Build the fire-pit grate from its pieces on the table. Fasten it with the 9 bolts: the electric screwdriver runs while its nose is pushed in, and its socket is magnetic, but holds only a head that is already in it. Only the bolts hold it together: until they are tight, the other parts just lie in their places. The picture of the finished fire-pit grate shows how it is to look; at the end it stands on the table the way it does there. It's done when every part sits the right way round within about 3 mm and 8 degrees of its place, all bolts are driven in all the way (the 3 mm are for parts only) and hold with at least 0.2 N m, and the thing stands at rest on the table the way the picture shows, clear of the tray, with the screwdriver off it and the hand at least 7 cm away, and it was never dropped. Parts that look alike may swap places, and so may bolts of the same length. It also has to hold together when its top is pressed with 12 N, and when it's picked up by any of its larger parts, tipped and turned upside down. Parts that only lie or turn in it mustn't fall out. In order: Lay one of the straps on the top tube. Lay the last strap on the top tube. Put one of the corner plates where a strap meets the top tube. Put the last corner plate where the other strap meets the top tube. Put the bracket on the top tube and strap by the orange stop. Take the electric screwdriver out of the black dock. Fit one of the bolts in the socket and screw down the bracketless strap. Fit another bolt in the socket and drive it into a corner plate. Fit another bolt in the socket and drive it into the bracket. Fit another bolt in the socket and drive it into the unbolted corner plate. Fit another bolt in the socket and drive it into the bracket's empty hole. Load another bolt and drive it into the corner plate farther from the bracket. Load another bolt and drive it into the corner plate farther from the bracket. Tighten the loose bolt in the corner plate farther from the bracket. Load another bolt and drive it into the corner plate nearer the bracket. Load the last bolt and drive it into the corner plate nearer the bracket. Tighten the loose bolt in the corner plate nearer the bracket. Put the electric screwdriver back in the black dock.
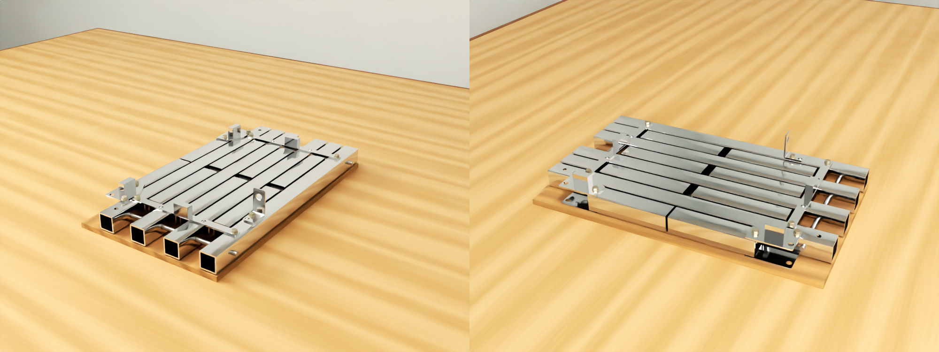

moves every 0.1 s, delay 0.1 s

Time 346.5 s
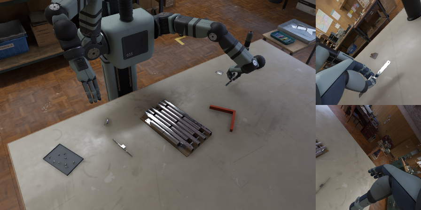C545 R449645406500600500555500416080t513490603i518589604m503589605r489590602e441592493 L613727525497600503573505432004t513466603i519451604m505450604r491464547e574652519

hold
hold
hold
hold
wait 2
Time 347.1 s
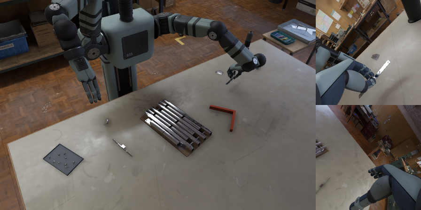C545 R449645406500600500555500416080t513490603i518589604m503589605r489590602e441592493 L613726525497600504573505432004t513467603i519451604m505450604r491464547e574651519

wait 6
Li500506499
hold
hold
hold
hold
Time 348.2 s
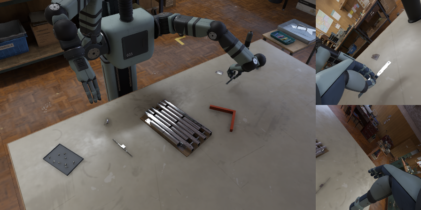C545 R449645406500600500555500416080t513490603i518589604m503589605r489590602e441592493 L613726525497600504573505432003t513467603i520451605m505450604r491464547e574651519

hold
hold
hold
hold
hold
hold
Li499506498
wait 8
Li498507497
hold
hold
Li499506498
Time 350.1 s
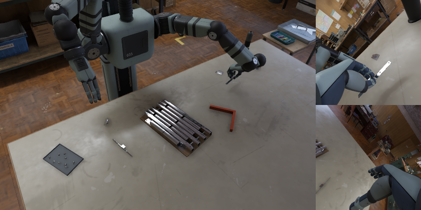C545 R449645406500600500555500416080t513490603i518589604m503589605r489590602e441592493 L613726525497600504573505432003t513467603i519451605m505451604r491464547e574651519

hold
hold
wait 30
Lt501491497
hold
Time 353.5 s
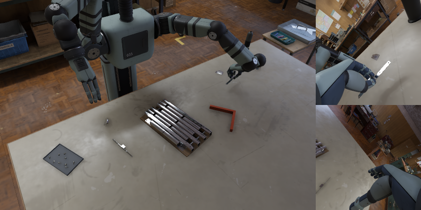C545 R449645406500600500555500416080t513490603i518589604m503589605r489590602e441592493 L613726525497600504573505432004t513467603i519451605m505451604r491464547e574651519

hold
Lt501490497i499507498
Lt501490496
hold
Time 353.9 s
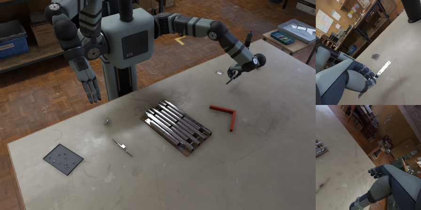C545 R449645406500600500555500416080t513490603i518589604m503589605r489590602e441592493 L613726525497600504573505432004t513467603i519451605m505451604r491464547e574651519

Lt501489496m500505498
hold
hold
hold
hold
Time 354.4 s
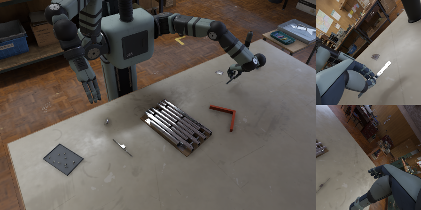C545 R449645406500600500555500416080t513490603i518589604m503589605r489590602e441592493 L613726525497600504573505432003t513467603i519451605m505451604r491464547e574651519

Li499507497
hold
hold
hold
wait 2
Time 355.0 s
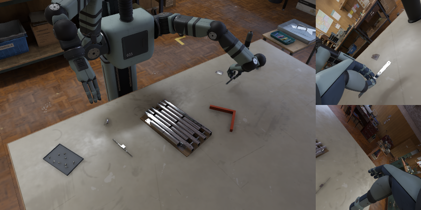C545 R449645406500600500555500416080t513490603i518589604m503589605r489590602e441592493 L613726525497600504573505432003t513467603i519451605m505451604r491464547e574651519

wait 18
Lt502489496
hold
hold
hold
Lt501489496
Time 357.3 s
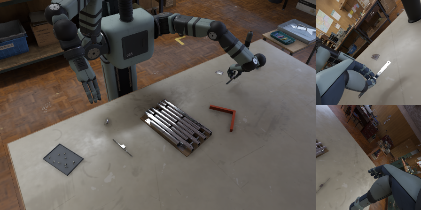C545 R449645406500600500555500416080t513490603i518589604m503589605r489590602e441592493 L613726525497600504573505432003t513467603i519451605m505451604r491464547e574651519

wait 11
L498496499500501500500
L495486495500505500500
L489480487500510500500
L480482474500518500500
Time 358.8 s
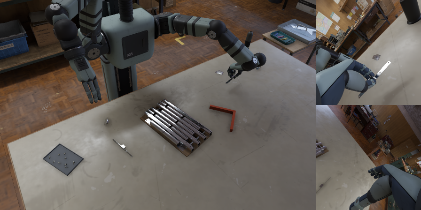C545 R450645406500600500555500416080t513490603i518589604m503589605r489590602e442592493 L611722523497600504568505427003t513467603i519451605m505451604r491464547e571646517

L474489464500525500500
L472495461500529500500
L473498463501530500500
L476499466501531500500
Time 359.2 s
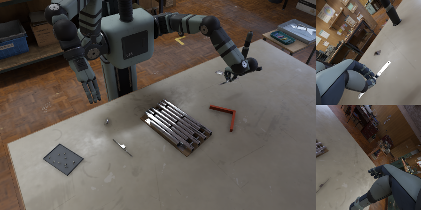C545 R449645406500600500555500416080t513490603i518589604m503589605r489590602e442592493 L601719507498600505535506407003t513467603i519451605m505451604r491464547e560639508

L478499468500531500500i499506498
L479500470500531500500
L479499471500531500500
L480499473501531500500
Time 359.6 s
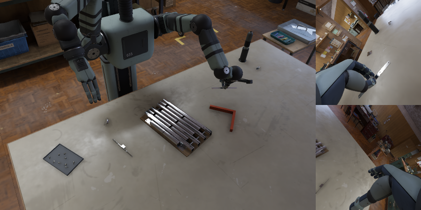C545 R449645406500600500555500416080t513490603i518589604m503589605r489590602e442592493 L592719494501600506490506401003t513467603i519451605m505451604r491464547e549634502

L480499473501531500500i499507498
L481500473500531500500
L482500474500531500500
L482500474500530500500
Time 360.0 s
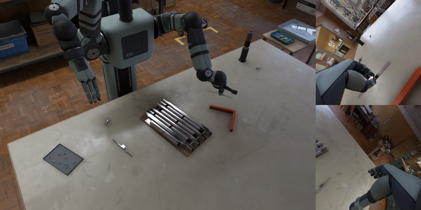C545 R449645406500600500555500416080t513490603i518589604m503589605r489590602e442592493 L584719482504600506448507415003t513467603i519451605m505451604r491464547e538630499

L482500474500530499500
L482499473500531499500
L481499474500531500500e489494500
L481498474500531500500e498495502
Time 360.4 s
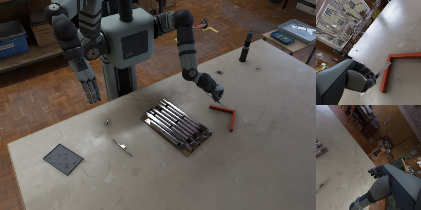C545 R449645406500600500555500416080t513490603i518589604m503589605r489590602e442592493 L577719470507600504416508446003t513467603i519451605m505451604r491464547e530627498

L482499475500531500500e503496503
L482499474499531499500
L481499473499531499500e501497502
L480499472499531500500
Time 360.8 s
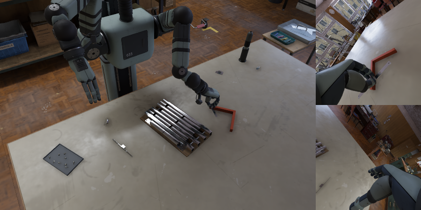C545 R449645406500600500555500416080t513490603i518589604m503589605r489590602e442592492 L568719457509600500401509494003t513467603i519451605m505451604r491464547e530624500

L480500471500530500500
L480499469500530499500
L479499468499531499500e500500501
L477499466499530500500e509503501
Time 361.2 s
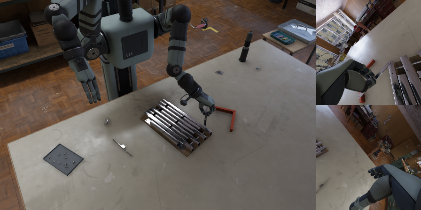C545 R449645406500600500555500416080t513490603i518589604m503589605r489590602e442592492 L560719445510599497406510532003t513467603i519451605m505451604r491464547e528623500

L477501466499528500500e511507498
L479503467499525500500e512511496
L481506472499521500500
L486511480499515500500
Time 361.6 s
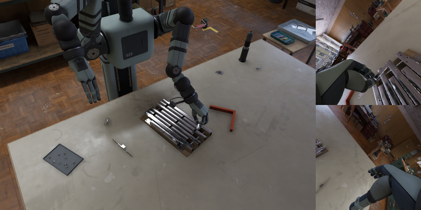C545 R449645406500600500555500416080t513490603i518589604m503589605r489590602e441592492 L551720431508599493424511564003t513467603i519451605m505451604r491464547e532627499

L491515487500509500500
L495516494500505500500
L498514498
L500508501
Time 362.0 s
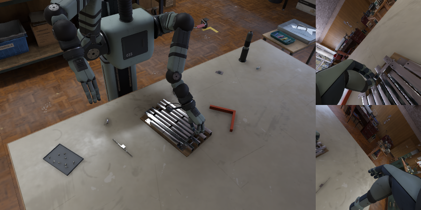C545 R449645406500600500555500416080t513490603i518589604m503589605r489590602e441592493 L548727427507599492430511571003t513467603i519451605m505451604r491464547e532632496

hold
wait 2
Lt500489495
hold
hold
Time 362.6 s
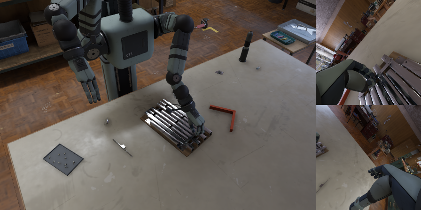C545 R449645406500600500555500416080t513490603i518589604m503589605r489590602e441592493 L549727427507599492430511571003t513467603i519451605m505451604r491464547e532632496

Lt501489496
hold
hold
hold
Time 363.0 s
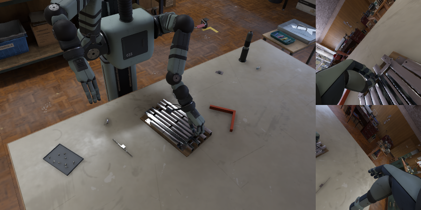C545 R449645406500600500555500416080t513490603i518589604m503589605r489590602e441592493 L549727427507599492430511571003t513467603i519451605m505451604r491464547e532632496

hold
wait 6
Lm500504499
hold
hold
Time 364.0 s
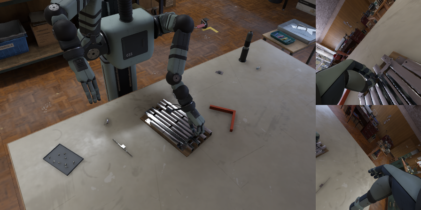C545 R449645406500600500555500416080t513490603i518589604m503589605r489590602e441592493 L549727427507599492430511571003t513467603i519451605m505451605r491464547e532632496

Lm500505498
hold
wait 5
Lt502489496
hold
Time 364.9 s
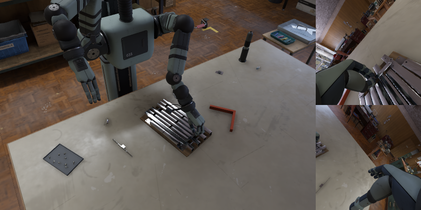C545 R449645406500600500555500416080t513490603i518589604m503589605r489590602e441592493 L549727427507599492430511571003t513467603i519451605m505451605r491464547e532632496

hold
hold
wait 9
Lm500505497
hold
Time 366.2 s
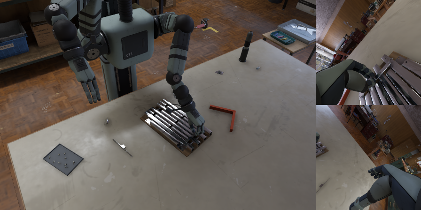C545 R449645406500600500555500416080t513490603i518589604m503589605r489590602e441592493 L549727427507599492430511571003t513467603i519451605m505451605r491464547e532632496

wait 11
Lm499504498
hold
hold
hold
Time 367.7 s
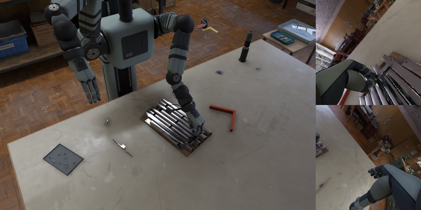C545 R449645406500600500555500416080t513490603i518589604m503589605r489590602e441592493 L549727427507599492430511571003t513467603i519451605m505451604r491464547e532632496

hold
Lt501489496
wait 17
Li499507497
hold
hold
hold
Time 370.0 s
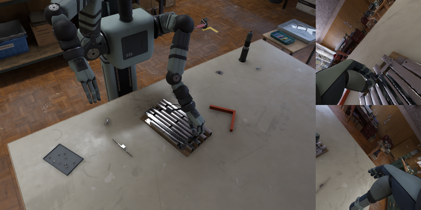C545 R449645406500600500555500416080t513490603i518589604m503589605r489590602e441592493 L549727427507599492430511571003t513467603i519451605m505451604r491464547e532632496

hold
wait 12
Lt500489496
hold
hold
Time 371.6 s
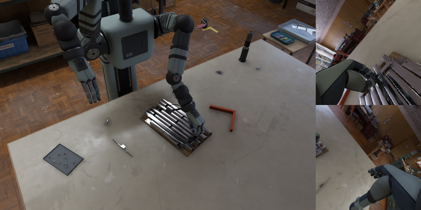C545 R449645406500600500555500416080t513490603i518589604m503589605r489590602e441592493 L549727427507599492430511571003t513467603i519451605m505451604r491464547e532632496

Lt501489496
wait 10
Lt502488496
hold
hold
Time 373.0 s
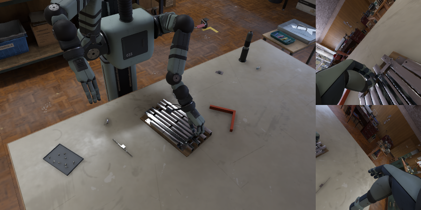C545 R449645406500600500555500416080t513490603i518589604m503589605r489590602e441592493 L549727427507599492430511571003t513467604i519451605m505451604r491464547e532632496

hold
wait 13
Lt502488495
hold
hold
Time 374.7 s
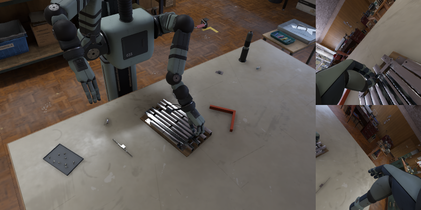C545 R449645406500600500555500416080t513490603i518589604m503589605r489590602e441592493 L549727427507599492430511571003t513466604i519451605m505450604r491464547e532632496

Lt501489495
hold
hold
hold
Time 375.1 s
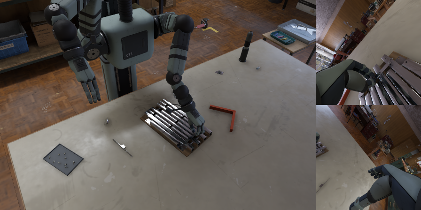C545 R449645406500600500555500416080t513490603i518589604m503589605r489590602e441592493 L549727427507599492430511571003t513466603i519451605m505450604r491464547e532632496

hold
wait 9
L500500502499501501500
L499501502
L500502502
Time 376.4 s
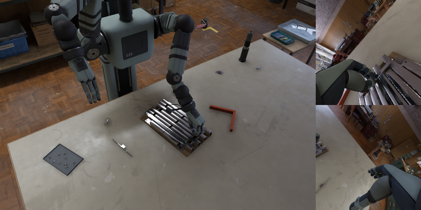C545 R449645406500600500555500416080t513490603i518589604m503589605r489590602e441592493 L548728427506599491430511571003t513466603i519451605m505450604r491464547e533632496

L499502501
L500501501
L500501501
L501500502
